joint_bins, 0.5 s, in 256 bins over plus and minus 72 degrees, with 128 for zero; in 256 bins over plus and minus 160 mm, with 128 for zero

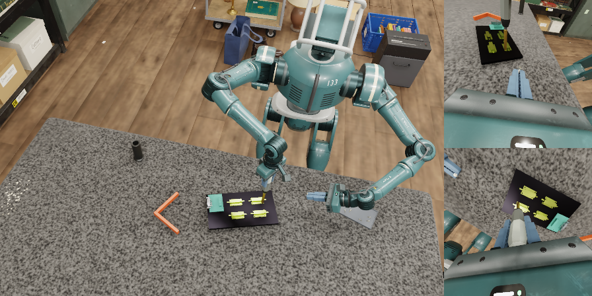R joints 112 27 -114 95 -71 75 5, 474 -106 185, 0 0 -100, 83 -56 0, 27. L joints 57 49 -78 92 -43 51 -91, 440 72 92, -10 -91 -40, -99 14 -7, 2. Torso joints 350. Base. Camera 1270 -137 1359, -61 -12 -79, -23 97 3

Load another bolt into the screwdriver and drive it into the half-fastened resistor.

128 128 128 128 128 128 128 0 123 110 130 120 140 120 125 7 129 128 128 128
